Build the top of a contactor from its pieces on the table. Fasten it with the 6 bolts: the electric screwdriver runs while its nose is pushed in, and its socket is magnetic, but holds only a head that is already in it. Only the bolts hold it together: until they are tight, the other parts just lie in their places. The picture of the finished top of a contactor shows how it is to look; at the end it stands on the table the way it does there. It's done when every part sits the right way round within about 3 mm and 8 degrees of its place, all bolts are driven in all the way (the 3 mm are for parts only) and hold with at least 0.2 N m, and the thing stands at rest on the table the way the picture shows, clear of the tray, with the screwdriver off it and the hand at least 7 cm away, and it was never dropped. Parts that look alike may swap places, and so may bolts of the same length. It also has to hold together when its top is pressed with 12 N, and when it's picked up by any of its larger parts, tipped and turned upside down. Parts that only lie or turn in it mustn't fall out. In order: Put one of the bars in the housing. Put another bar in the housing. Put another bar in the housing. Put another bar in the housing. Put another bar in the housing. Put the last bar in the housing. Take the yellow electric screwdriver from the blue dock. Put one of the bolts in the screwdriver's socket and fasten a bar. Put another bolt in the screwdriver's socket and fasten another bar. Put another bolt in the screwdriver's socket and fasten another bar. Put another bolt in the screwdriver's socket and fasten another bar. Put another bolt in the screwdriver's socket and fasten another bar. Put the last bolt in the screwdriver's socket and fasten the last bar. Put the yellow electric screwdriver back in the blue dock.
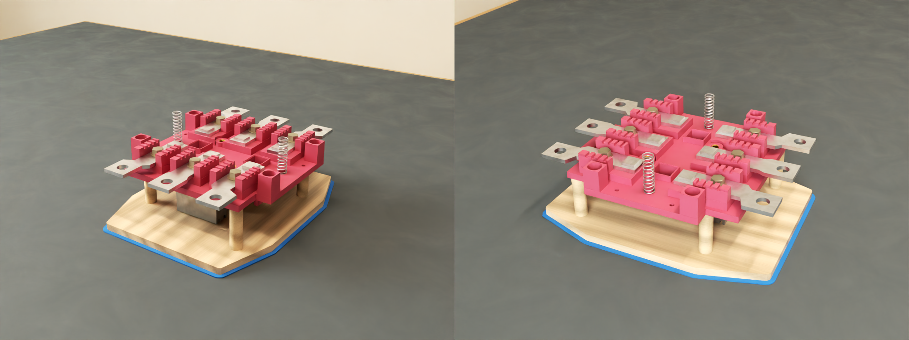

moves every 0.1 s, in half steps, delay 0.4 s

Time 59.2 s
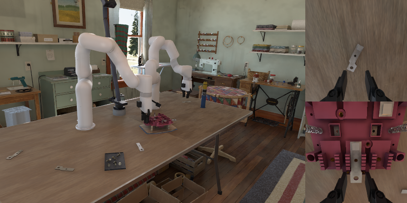C515 R490623589500600499540500408040e405500592 L582625761500600500562500422040e511499721

R500456484500488500500 L499496508499544498500
R498448464500476500500 L499500511500546500500
R497446444500462500500 L499504511500540500500
R497450423500450500500 L498506507500530500500
R495464412500442503500 L498506507500514500500
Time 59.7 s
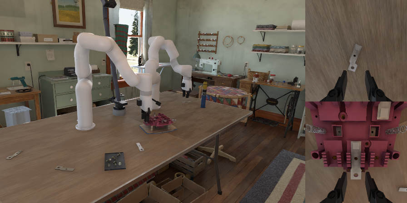C515 R490619589500600499542500409040e403500592 L582624762500600500550500413040e510499721

R494480399500440503500 L500504503500506500500
R496492395500438500500
R496506392500438500500
R496514392500436500500
R495524396498436501500
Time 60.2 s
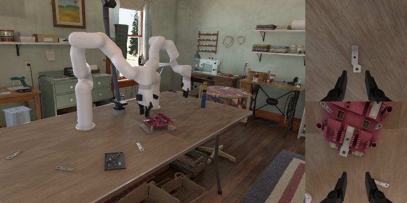C515 R489607573500600499572500431040e395499589 L582625764500600500521500402040e512500721

R493534397500438500500
R494546402500438500500
R495554415499444498500e569520491
R498558433499452498500
R499554450499460498500
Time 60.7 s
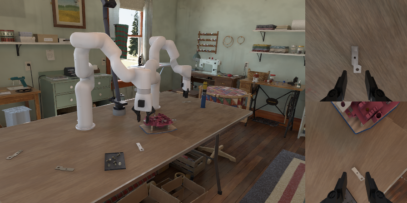C515 R488608545500600500598500480040e403500587 L582625764500600500520500402040e512500721

R499540472499474498500
R501526489499486498500
R500512497
hold
hold
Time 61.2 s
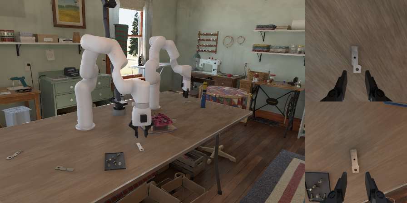C515 R487622524500600501596500527040e420505584 L582625764500600500520500402040e512500721

hold
hold
hold
hold
hold
hold
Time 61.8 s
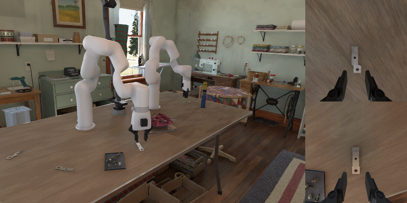C515 R487625523500600500594500533040e422506583 L582625764500600500521500402040e512500721

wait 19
L496504498
L490510495
L482524492
L481536490
L482542492
L492538497
L494530500
L497520500
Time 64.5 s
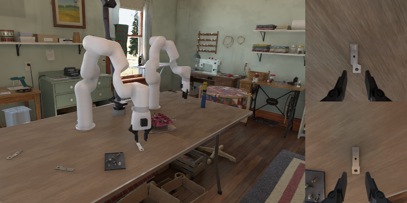C515 R487625523500600500594500533040e422506583 L580629763500600500521500402040e513500721

L498510501
hold
L500502500
L500502500500500500469
hold
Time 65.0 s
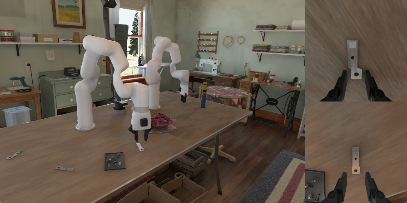C515 R487625523500600500594500533040e422506583 L577636762500600500521500402040e523501717

hold
hold
hold
hold
hold
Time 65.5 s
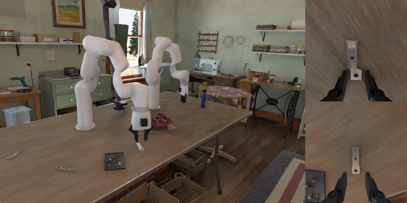C515 R487625523500600500594500533040e422506583 L577637762500600500520500402038e524501717

hold
hold
hold
hold
hold
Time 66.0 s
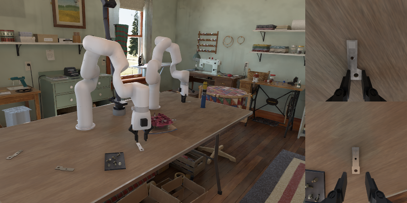C515 R487625523500600500594500533040e422506583 L578637762500600500521500402023e524501717

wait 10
L500498500
L500494500
L500484500500502500500
L502468499500506500500
L502450496500512500500
L498434489499520498500
L494422481497530500500
L492410473497540500500e366518537
L489408460497546500500
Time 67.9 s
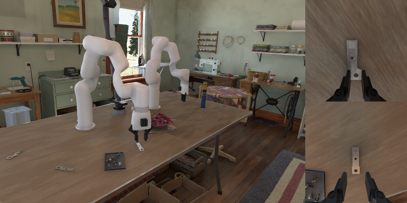C515 R487625523500600500594500533040e422506583 L578632762500600500518500402023e518500719

R500500500 L482414449497548500500
L477420437497548500500
L473428426496548498500
L472430416496550498500
L471438411496550501500
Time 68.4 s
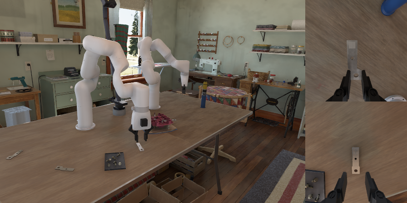C515 R487625523500600500594500533040e422506583 L575611755502600499485499401023e486503728

L469442410496550501500
L469448403496550498500
L467454401496550498500
L466460397496552498500
L466464397495552497500
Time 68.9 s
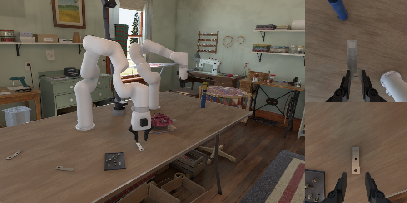C515 R487625523500600500594500533040e422506583 L568593735503600496444498417023e462516733

L466470394495550497500
L465476393496550495500
L463482394497550497500
L462488392496550495500
L462492390496550495500
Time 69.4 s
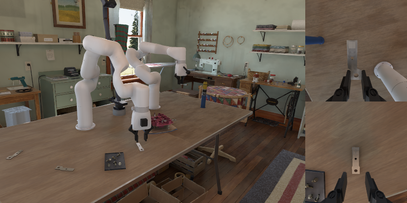C515 R487625523500600500594500533040e422506583 L560582710504600493414500449023e456527744

L461496391496550495500
L462502392498550494500
L462508395498550494500
L462514395498550494500
L463518397496548493500
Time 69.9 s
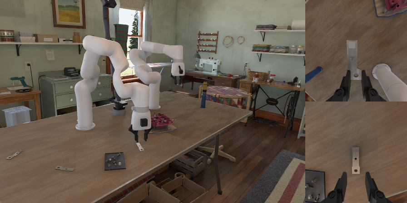C515 R487625523500600500594500533040e422506583 L551578682505599490400504491023e464528755

L463526400496548493500
L463532400496550493500
L463540402496550493500
L464548410496548493500
L465560414498550491500
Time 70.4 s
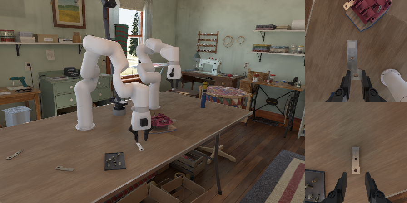C515 R487625523500600500594500533040e422506583 L542581656506599487406510534023e481518756

L471570424498548491500
L476580436498548491500
L481584450496542493500
L484584463498534494500
L489574475499526496500
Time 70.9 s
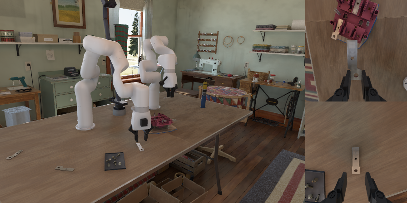C515 R487625523500600500594500533040e422506583 L533593632507598484431516571023e496505741

L493556485497518497500
L496532493
L497516497
hold
hold
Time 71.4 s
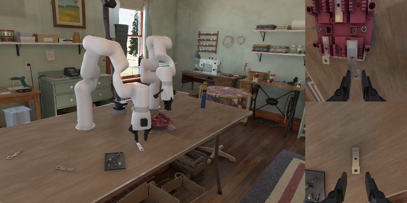C515 R487625523500600500594500533040e422506583 L529613622507598482458519588023e504499719

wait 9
L500500500
hold
hold
hold
hold
L500502500502502499500
L502506499503502497500
L502510499
L500510500
L500508503
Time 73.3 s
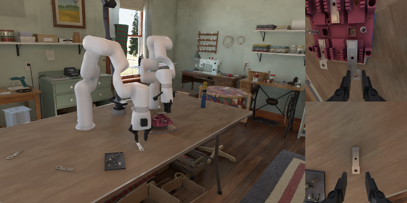C515 R487625523500600500594500533040e422506583 L529616621507598481459521589023e505499716

hold
L500502503
L498500504
L497502503
L498504501
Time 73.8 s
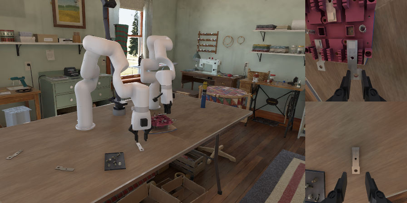C515 R487625523500600500594500533040e422506583 L529619621508598482461520590023e505499713

L500506500506500500500
L500508500512500505500
L502506499519500507500
L502506499521500509500
L500506497518500508500
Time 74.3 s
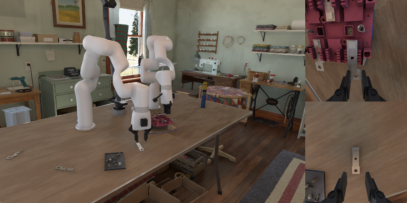C515 R487625523500600500594500533040e422506583 L529619621508598481460520589023e505499713

L500504497515500508500
L500502497510500505500
L502502499
hold
hold
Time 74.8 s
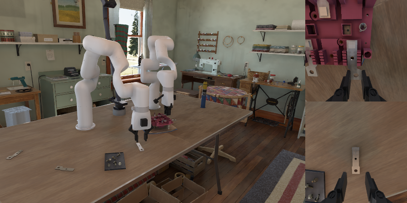C515 R487625523500600500594500533040e422506583 L529621621502600496459504591023e507499706

L500500500
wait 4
L500500500
hold
hold
hold
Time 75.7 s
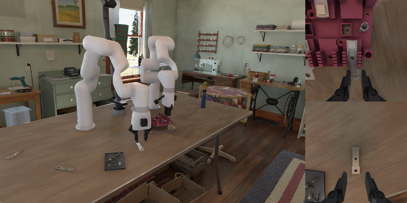C515 R487625523500600500594500533040e422506583 L529621621500600501459499591023e508499703

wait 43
L500500500500500500517
hold
hold
hold
hold
hold
R498500501 L500498500
R498504507 L500490500
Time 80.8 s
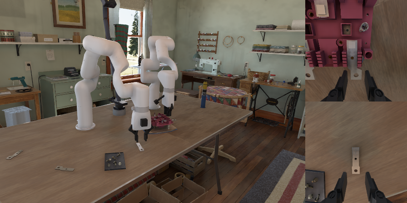C515 R487625523500600500594500533040e422506583 L529621621500600501459499591041e508499703

R495508515500498500500 L500478500
R492516528 L499466498
R488526532 L499458498
R488536532 L499454498
R490538522498500501500 L502456499
R495536515 L500468500
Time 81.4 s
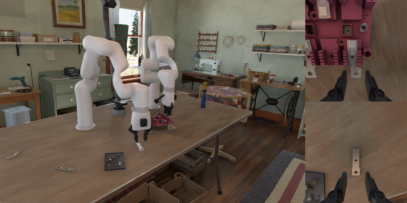C515 R486626524500600500594500534040e422506583 L529619621500600501459499591040e507499705

R498528507 L501482502
R497518503 L500492500
R498510501
R500504500
hold
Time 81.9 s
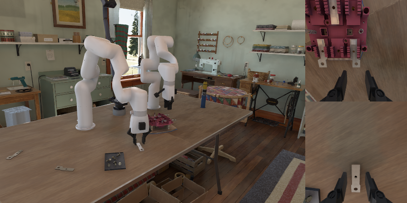C515 R484634531500600499594500534040e424507584 L529609621500600500459500591040e506499712

hold
R500500500500500500469
hold
hold
hold
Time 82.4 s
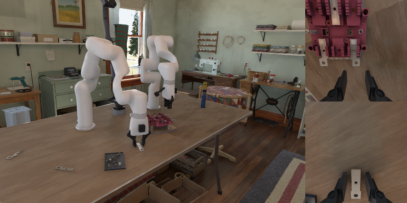C515 R484637531500600500594500534040e425508583 L529608621500600501459499591040e506499712

hold
hold
hold
hold
hold
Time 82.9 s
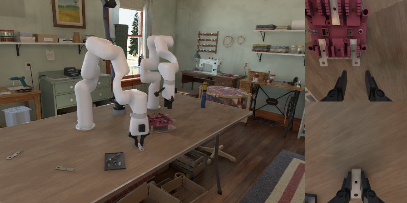C515 R484637531500600500594500534019e425508583 L529608620500600501459499591040e506499712

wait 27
R500498500 L497498497498496501500
R500494500 L494496490495490507500
R503484500502502499500 L489492478489478515500
R503470500503504497500 L484490466484464524500
R504458499506514495500 L478486453479452534500
R503452503513528491500 L474482443477444544500
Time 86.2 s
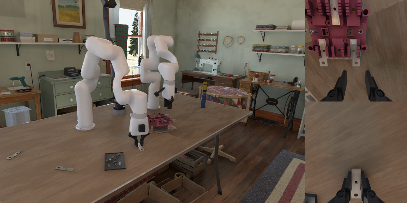C515 R484637531500600500594500534019e425508583 L529608620500600500458500591040e506499712

R505452506524544487500 L472480437478438551500
R509450508532558482500 L469478437480438557500
R512456511539566484500 L469476437485442558500
R515456511546570486500 L470476436489446563500
R517456514552572489500 L468474433491448569500
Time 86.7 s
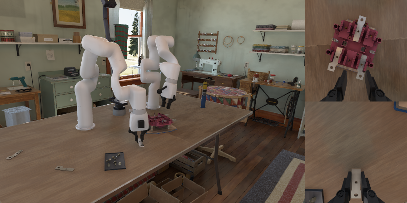C515 R484629532504600504597495524019e419505583 L524605610478596482430497571040e507499711

R517458514554568492500 L470474436495454573500
R517458514558566497500 L470474436499458575500
R516458512564564500500 L475476437502462578500
R519458515566560503500e515506487 L472476437503470580500
R517460517570554508500 L473478439504474581500
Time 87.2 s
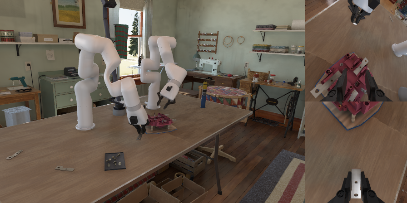C515 R487617535527591531591487461019e412503581 L516599594449571452414458530040e509499703

R517460517573550511500 L469478443504480578500
R516460515576546514500 L471480448505486573500
R519460515578540517500 L476484457503492558500
R520464517580534518500 L481490472502496538500
R523466520582530521500 L488496484501498523500
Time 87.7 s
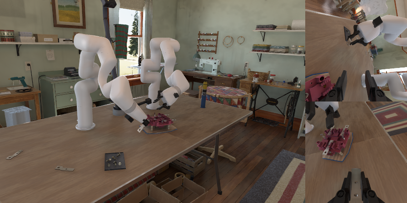C515 R492606539550567555555525420019e413504578 L508592577431530434456410505040e513503687

R523466520582524521500 L492500494499500511500
R524468522581516520500
R523474520574512518500
R520480520558508515500 L500498500
R514486517539504511500
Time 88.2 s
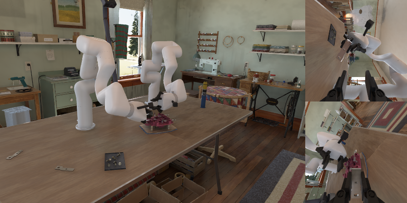C515 R497596543564533570519581444019e419507572 L502589568429502430499400499040e516509676

R508494509524502506500
hold
R500500500
hold
hold
